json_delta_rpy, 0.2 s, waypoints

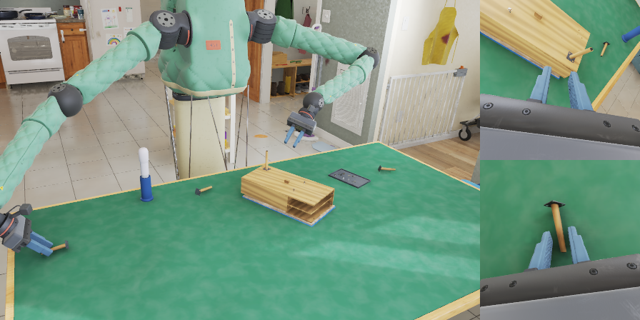R 708 -826 18, 6 67 -74, 100 -8 0, 26. L 597 99 166, 33 -70 -63, -76 -60 27, 28. Base. Camera 1829 -773 766, -81 42 -42, 45 89 2

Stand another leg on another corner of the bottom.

{"right": {"position": {"x": -0.2, "y": -0.2, "z": -0.2}, "rotation": {"roll": -0.1, "pitch": 0.0, "yaw": 0.0}}, "left": {"position": {"x": 10.6, "y": 51.4, "z": -1.8}, "rotation": {"roll": -3.1, "pitch": 13.6, "yaw": 6.2}}, "base": {"forward": 0.0, "left": -0.1, "turn_left": 0.0}}
